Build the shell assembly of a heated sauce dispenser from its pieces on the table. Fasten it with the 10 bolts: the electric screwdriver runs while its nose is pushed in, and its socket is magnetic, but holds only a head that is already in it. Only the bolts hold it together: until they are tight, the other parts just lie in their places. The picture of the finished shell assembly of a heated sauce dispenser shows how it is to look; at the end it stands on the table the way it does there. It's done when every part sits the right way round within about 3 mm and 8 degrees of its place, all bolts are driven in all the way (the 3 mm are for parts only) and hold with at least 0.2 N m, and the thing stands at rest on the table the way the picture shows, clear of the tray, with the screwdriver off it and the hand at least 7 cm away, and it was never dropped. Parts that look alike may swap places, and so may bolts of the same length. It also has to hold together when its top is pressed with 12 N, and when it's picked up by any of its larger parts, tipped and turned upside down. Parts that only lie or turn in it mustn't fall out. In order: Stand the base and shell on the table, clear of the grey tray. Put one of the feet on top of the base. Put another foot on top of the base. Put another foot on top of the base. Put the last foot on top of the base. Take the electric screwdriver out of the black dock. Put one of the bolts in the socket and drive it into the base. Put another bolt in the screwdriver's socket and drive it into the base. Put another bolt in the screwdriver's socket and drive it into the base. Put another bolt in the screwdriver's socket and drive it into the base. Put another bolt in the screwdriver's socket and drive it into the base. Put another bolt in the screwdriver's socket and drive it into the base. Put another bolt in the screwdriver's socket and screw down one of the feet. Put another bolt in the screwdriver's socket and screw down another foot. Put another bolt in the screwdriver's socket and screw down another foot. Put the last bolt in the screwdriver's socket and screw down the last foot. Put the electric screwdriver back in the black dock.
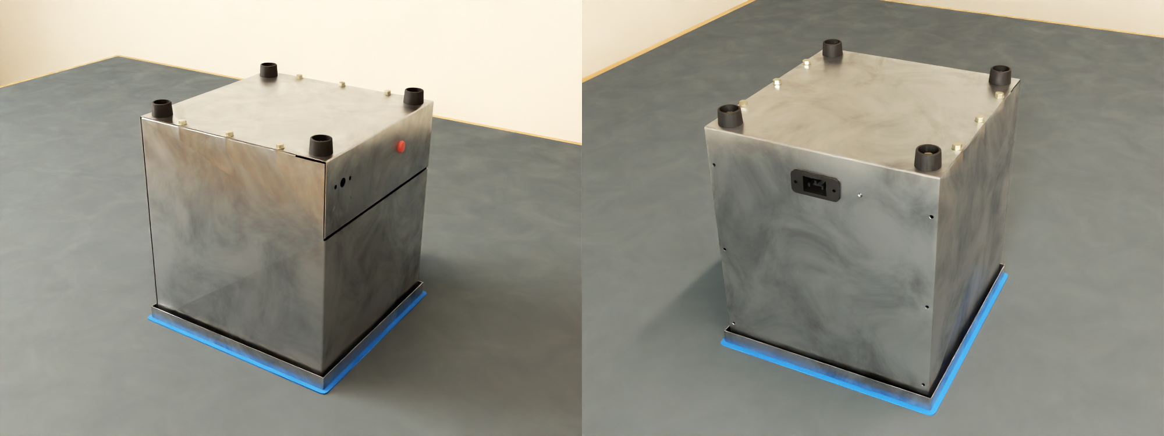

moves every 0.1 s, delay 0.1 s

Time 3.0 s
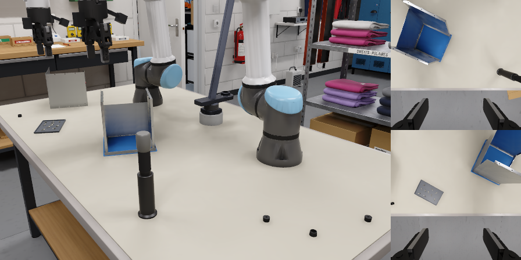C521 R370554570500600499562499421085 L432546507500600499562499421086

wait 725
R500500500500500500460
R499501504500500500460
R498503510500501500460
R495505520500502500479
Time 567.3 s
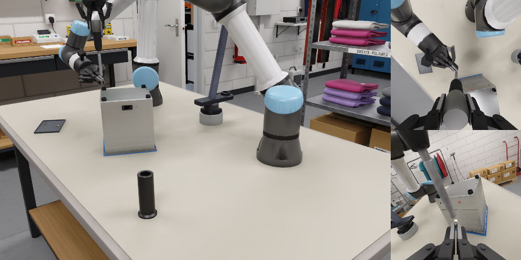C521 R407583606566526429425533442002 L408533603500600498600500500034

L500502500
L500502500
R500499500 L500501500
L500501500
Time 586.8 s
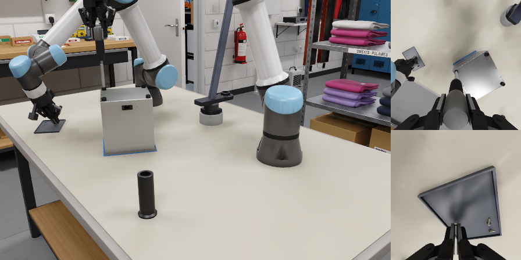C521 R356627606515589544403504526002 L417536572499600498595501469034

R500503500
R500502500 L500500500
R500501500500500501503
hold
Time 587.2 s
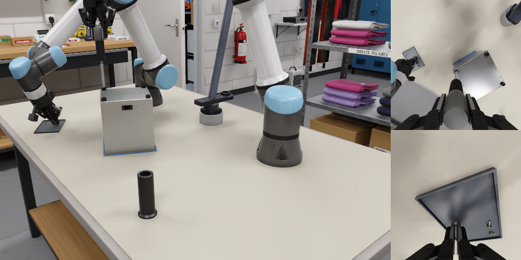C521 R356628606515589544403504526002 L417536572499600498595501469034

hold
hold
hold
R500500501495500501500
R500500502487500503500
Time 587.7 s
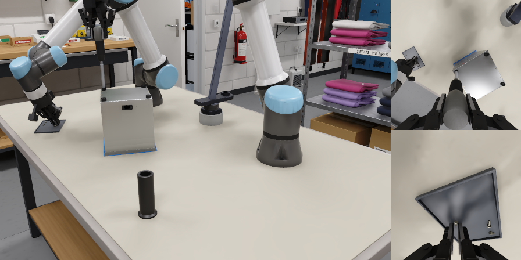C521 R356628605514589544403503526008 L417536572499600498595501469034

R500501502483500504500
R501501502483501505500 L500500500
R501501502483501505500
R500501502483501504500 L500500500
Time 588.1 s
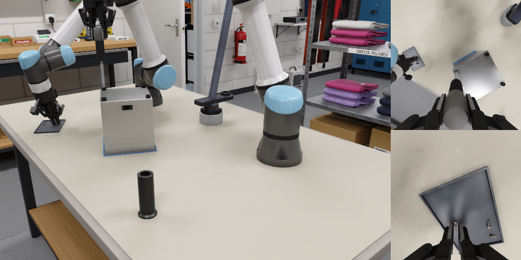C521 R356628606510597524403503525008 L417536572499600499595501469034

R500501502487500503500
L500500500
R500501500
R500502500
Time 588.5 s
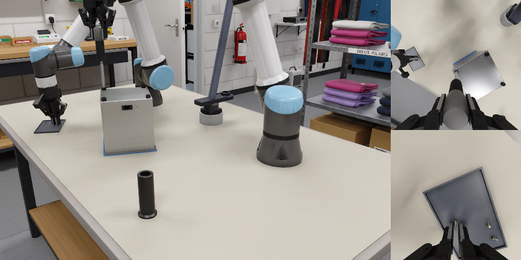C521 R356628607505600506403503525008 L417536572499600499595501469034

R500502500
R500502500
R500502500500500500503
R500502500500500500503
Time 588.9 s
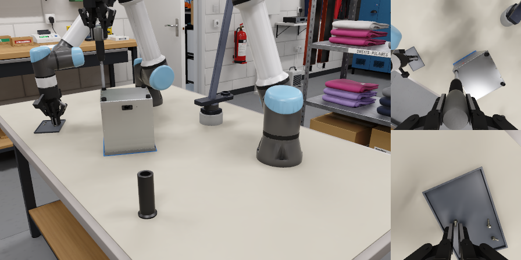C521 R356628607505600506403503525008 L417536572499600498595501469034

R500502500500501500503
R500502500500501500496
hold
hold
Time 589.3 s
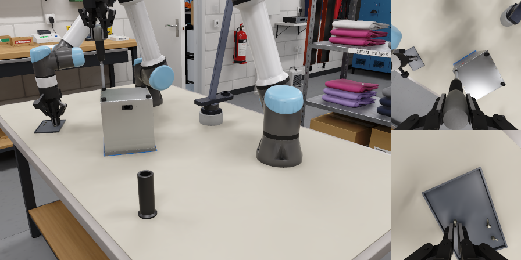C521 R356628607505600506403503526003 L417536572499600498595501469034

hold
hold
hold
hold
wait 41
